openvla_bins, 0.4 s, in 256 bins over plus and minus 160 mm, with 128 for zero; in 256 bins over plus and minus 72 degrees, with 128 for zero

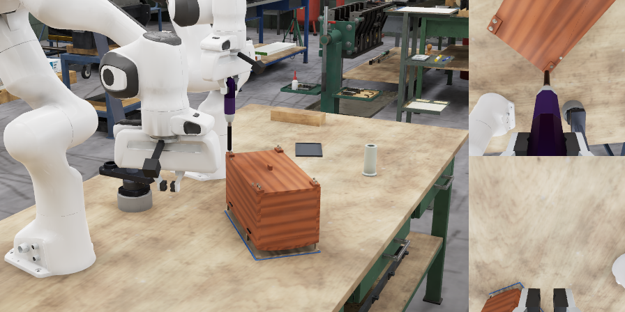R -125 55 1288, 1 95 32, -98 -6 19, 11. L -13 -182 1804, 0 95 32, -58 26 -77, 28. Camera 757, -1 -95 -32

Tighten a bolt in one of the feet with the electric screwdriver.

128 128 128 128 128 128 36 128 132 129 128 128 128 56
